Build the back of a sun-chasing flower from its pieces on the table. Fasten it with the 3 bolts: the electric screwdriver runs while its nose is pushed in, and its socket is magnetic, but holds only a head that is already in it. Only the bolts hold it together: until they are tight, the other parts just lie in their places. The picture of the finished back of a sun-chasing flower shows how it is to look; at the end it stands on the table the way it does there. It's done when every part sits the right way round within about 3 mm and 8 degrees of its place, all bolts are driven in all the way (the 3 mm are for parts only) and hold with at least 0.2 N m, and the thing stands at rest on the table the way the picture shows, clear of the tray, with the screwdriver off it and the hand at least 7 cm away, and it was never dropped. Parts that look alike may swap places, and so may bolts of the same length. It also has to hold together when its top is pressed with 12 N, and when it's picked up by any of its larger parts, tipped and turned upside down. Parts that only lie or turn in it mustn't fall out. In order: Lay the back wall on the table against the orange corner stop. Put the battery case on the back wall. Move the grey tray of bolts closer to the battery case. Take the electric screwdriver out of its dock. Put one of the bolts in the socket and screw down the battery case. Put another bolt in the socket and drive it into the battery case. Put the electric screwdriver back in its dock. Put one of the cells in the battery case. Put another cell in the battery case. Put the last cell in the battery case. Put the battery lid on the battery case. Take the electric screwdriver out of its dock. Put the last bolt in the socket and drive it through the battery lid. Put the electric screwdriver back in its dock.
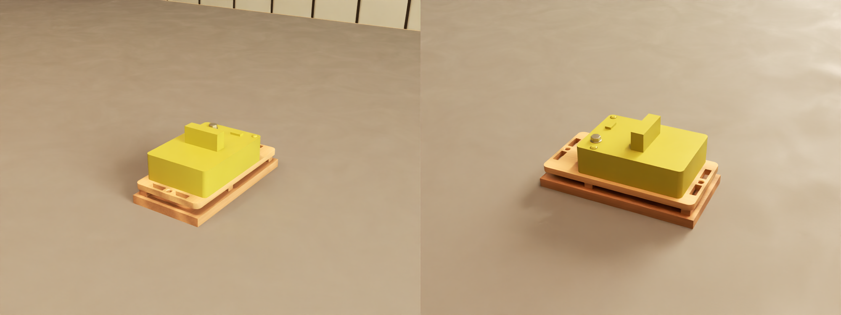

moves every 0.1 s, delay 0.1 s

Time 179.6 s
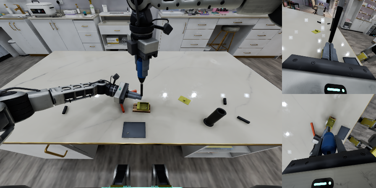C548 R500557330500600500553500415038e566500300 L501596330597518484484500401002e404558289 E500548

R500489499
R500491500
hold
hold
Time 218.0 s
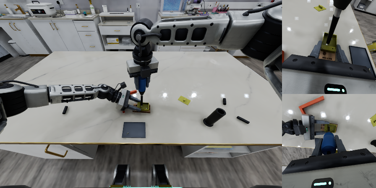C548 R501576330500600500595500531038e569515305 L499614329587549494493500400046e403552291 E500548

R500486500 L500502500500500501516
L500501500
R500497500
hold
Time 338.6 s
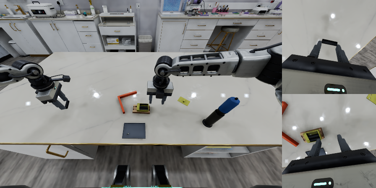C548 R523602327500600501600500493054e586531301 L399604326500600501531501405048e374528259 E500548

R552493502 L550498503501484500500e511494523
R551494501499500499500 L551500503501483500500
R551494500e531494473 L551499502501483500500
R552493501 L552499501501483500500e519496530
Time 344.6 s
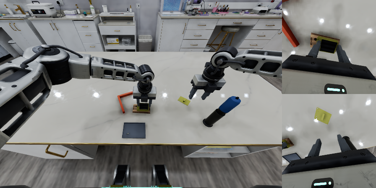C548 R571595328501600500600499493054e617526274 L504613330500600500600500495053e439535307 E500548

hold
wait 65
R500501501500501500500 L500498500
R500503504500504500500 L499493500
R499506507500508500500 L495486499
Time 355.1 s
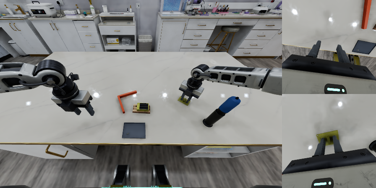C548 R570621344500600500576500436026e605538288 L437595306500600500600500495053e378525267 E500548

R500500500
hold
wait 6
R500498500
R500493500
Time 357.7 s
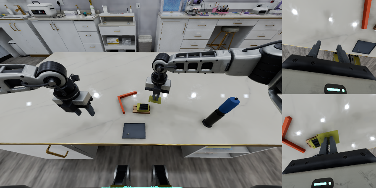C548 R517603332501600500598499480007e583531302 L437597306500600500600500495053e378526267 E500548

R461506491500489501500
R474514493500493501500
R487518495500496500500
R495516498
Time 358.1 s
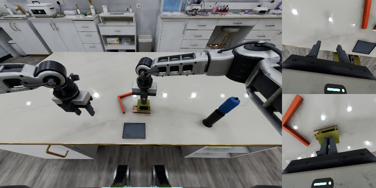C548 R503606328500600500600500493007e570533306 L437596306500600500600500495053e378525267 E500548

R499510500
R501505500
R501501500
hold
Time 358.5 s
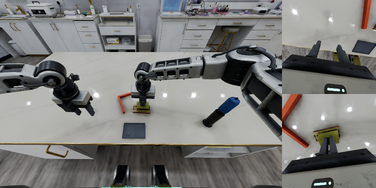C548 R502610328501600500600499494007e568535307 L437596306500600500600500495053e378525267 E500548

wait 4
R500502500
R501506500
R501508500
R501506499500501501500
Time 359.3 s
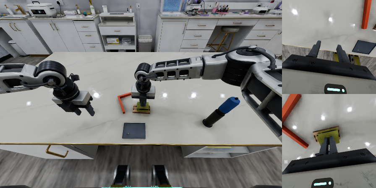C548 R503611328501600500600499494007e568536306 L437596306500600500600500495053e378525267 E500548

R500504499
R500503500500500500500
hold
R500502500
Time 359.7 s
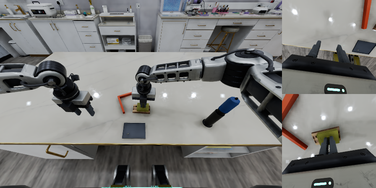C548 R503613328500600500600500493007e568537306 L437596306500600500600500495053e378525267 E500548

R500502500
hold
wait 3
R500501500500500500514
R500501500500500500513
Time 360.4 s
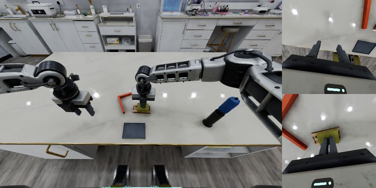C548 R503614328500600500600500494007e568537306 L437596306500600500600500495053e378525267 E500548

hold
hold
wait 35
R501496500 L503500500500502500500
R501490499 L507501499500505500500
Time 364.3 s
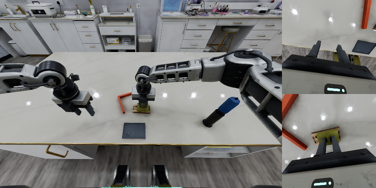C548 R503614328500600500600500494020e568537306 L437596306500600500600500494053e378525267 E500548

R505479499 L514503497500510500500
R510469497500501500500 L520506495500514500500
R520465495500502500500 L524506495500516500500
R529466493 L527506495500517500460e516497523
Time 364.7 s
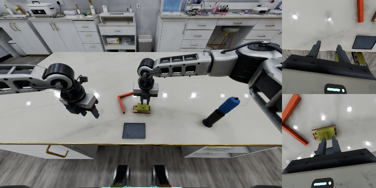C548 R506603327500600501600500493020e572533306 L444598304500600500598500478053e381525272 E500548

R537469492500502500500e537480486 L528506495500518500460
R541471489499503500535 L528506494500519500468
R542471489499503500500 L529506493500519500500
R542472489499502500500 L529506493500518500500
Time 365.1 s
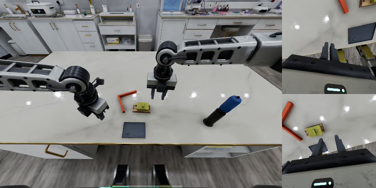C548 R522588323500600500599500489052e587523300 L456599302500600500588500452007e388523282 E500548

R542471491500503499500 L528506493500518500500
R542471491500503499500 L528507494500518499500
R541470490499503500500 L527507495500518499500
R541471489499502500500e530490469 L527507496500518500500e527501519
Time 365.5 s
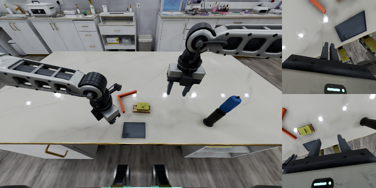C548 R540576319500600501599500485055e603518289 L468602299500600500572500431007e398525292 E500548

R542472489500502499500 L527507496500519500500
R543472489500503499500 L527507496500519500500
R544475488499503500500 L527507496500517500500
R546479488499503500500 L526506495500516500500
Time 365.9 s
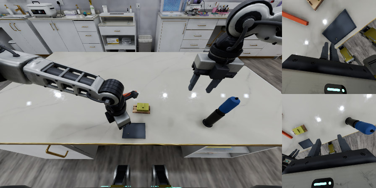C548 R558565314500600501598500481055e616517274 L480606297500600500550500413007e410527299 E500548

R547487488500503499500 L520505495500513499500
R547494489500503499511 L513503497500509499500
R544501490499503500500 L506502499
R540506491499503500500 L502501500500501500500
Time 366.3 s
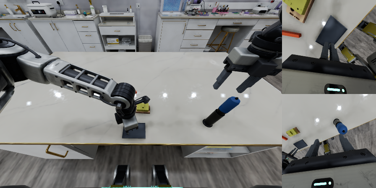C548 R578560309500600501597500477066e625521258 L488608295500600500535500406007e419529303 E500548

R529507493500502499500 L500500500
R518504495
R509502498
hold
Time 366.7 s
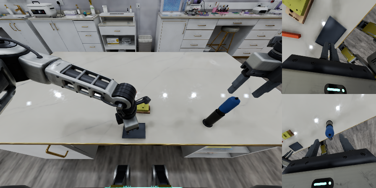C548 R589562306500600500597500475066e628525248 L488608295500600500535500406007e420530304 E500548

hold
hold
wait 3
R500503500
R501507500
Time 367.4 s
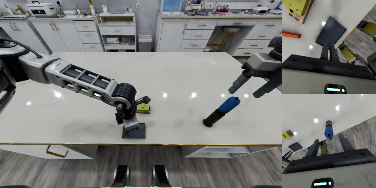C548 R589562306500600500597500475066e628525248 L488608295500600500535500406007e420530304 E500548

R501515501
R500523501
R499528501
R500529501
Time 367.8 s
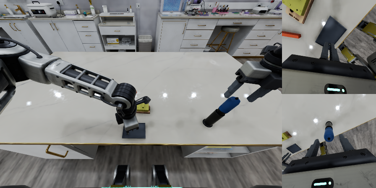C548 R590570306500600500597500475066e628526247 L488608295500600500535500406007e420529304 E500548

R500529500
R500528499
R501521499
R501514500
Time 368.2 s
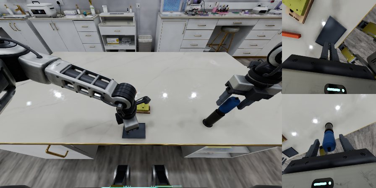C548 R590582306500600500597500475066e629529246 L488608295500600500535500406007e420529304 E500548

R500507500
hold
hold
R500500500500501500460
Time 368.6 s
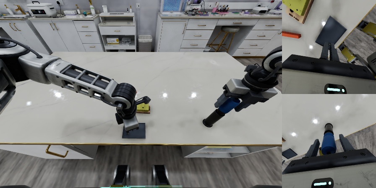C548 R590585306500600500597500475066e629529246 L488608295500600500535500406007e420530304 E500548

R500500500500501500460
R500500500500500500460
R500500500500500500490
R500500500500500500490
R500500500500500500490
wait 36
R500496500 L499503499
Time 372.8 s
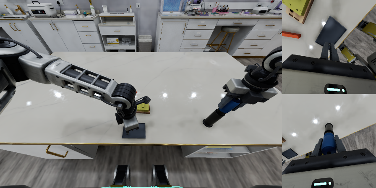C548 R590585306500600500597500474037e629529246 L488608295500600500535500406007e420530304 E500548

R500490500 L498507498500499500503
R500478500 L496513495500497500500
R499466500 L495518494500496500500
R499459500 L496518494500497500500
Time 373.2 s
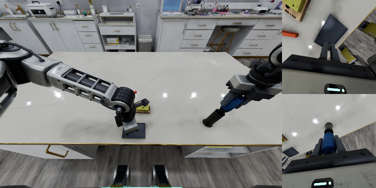C548 R590579306500600500597500474038e629529246 L486612294500600500537500407010e419531303 E500548

R500456500 L496513496500497500500e500505500
R501455500e498489507 L498507498
R499455500
R489462503500503500500
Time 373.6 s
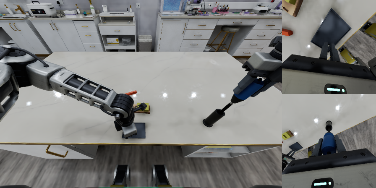C548 R590560306500600500597500474037e628526248 L485617293500600500540500408010e419535303 E500548

R476473507500507500500e491483523
R464485512500511500500
R455493514500514500500
R452499515500515500500
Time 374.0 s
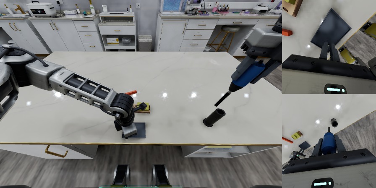C548 R578549310500600500593500463038e625518257 L485616293500600500540500408010e419534303 E500548

R452501516500516500500
R451502516500516500500
R450502517500515500500e471483535
R450501517501515501500
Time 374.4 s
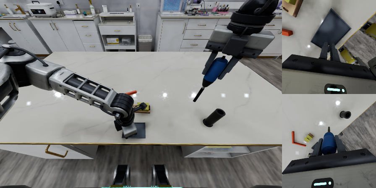C548 R557550317501600500582499442037e615511273 L485616293500600500540500408010e419534303 E500548

R451501516501515501500
R451501515500515500500
R450500515500515500500
R455500513501514501500e463489522
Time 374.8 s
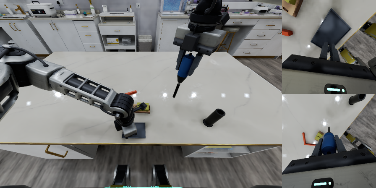C548 R536551324501600499567499425037e600505287 L485616293500600500540500408010e419534303 E500548

R463499512501512501500
R474499509501508500500
R483500505500505500500
R492500502
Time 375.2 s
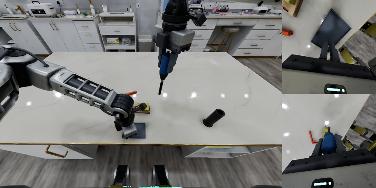C548 R521551328501600500555500416038e586502295 L485617293500600500540500408010e420534303 E500548

R498499501
hold
hold
hold
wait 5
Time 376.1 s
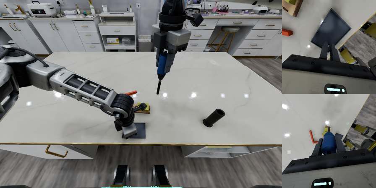C548 R520551328500600500553500415037e584502296 L485616293500600500540500408010e419534303 E500548

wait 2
L500501500
L500504500500498500500
L500507500500497500500
L500508500
L500508500500499500500
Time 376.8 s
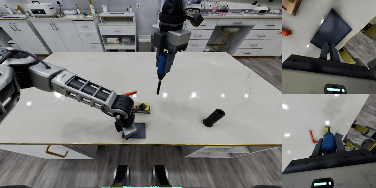C548 R520551328500600500553500415037e584502296 L485619293500600500543500410010e420535303 E500548

hold
hold
L500500500
L500500500500500500497
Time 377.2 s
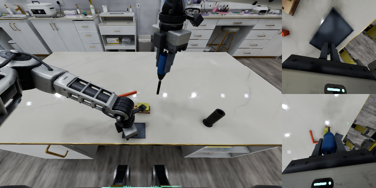C548 R520551328500600500553500415037e584502296 L485620293500600500543500410010e420537303 E500548

hold
L500500500500500500497
hold
L500500500500501500500
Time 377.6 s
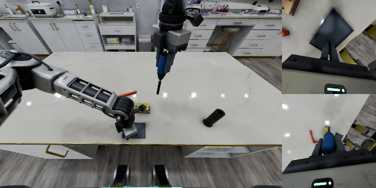C548 R520551328500600500553500415037e584502296 L485620293500600500543500410006e420537303 E500548

L500500500500504500506
L501500500500508500500
L502500500500512500500
L502500500500514500500
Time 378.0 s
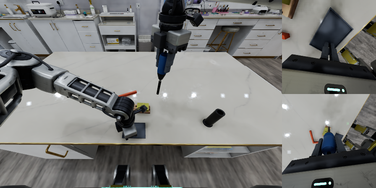C548 R520551328500600500553500415037e584502296 L486620293500600500536500407006e420536303 E500548

L502500500500515500500
L502500501500515500500
L502501501501515500500
L501500501501513500500
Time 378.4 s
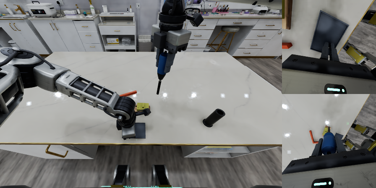C548 R520551328500600500553500415037e584502296 L486620293500600500514500401006e422535304 E500548

L501500500500510500500
L501500500499506500500
hold
L500500500500500500515
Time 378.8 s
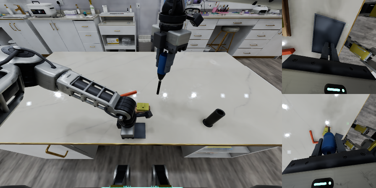C548 R520551328500600500553500415037e584502296 L487620293500600500501500400006e423534304 E500548

L500500500501500500504
hold
hold
hold
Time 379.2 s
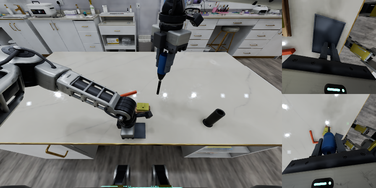C548 R520551328500600500553500415037e584502296 L487620293500600500501500400010e423534304 E500548

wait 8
L500498500
L500495500
L497493500500500500503
L491492499
L488493499500500500495
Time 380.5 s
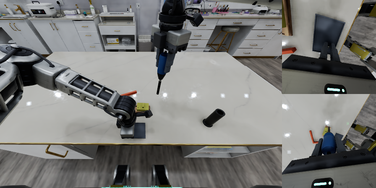C548 R520551328500600500553500415037e584502296 L486618293500600500501500400013e422533304 E500548

L489496500
L493499500
L497500500
hold
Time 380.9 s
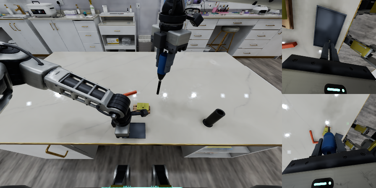C548 R520551328500600500553500415037e584502296 L482617293500600500501500400007e417532303 E500548

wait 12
L500501500
L500503500500498500500
L499505500500497500500
L499508500500496500500
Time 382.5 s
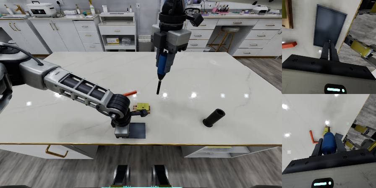C548 R520551328500600500553500415037e584502296 L482617293500600500502500400007e417532303 E500548

L500508500e502503501
L500507500
L501504500
hold
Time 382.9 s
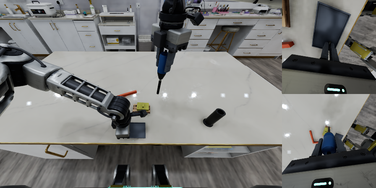C548 R520551328500600500553500415037e584502296 L482619293500600500506500400007e418533303 E500548

hold
hold
hold
L500501500500500499494
hold
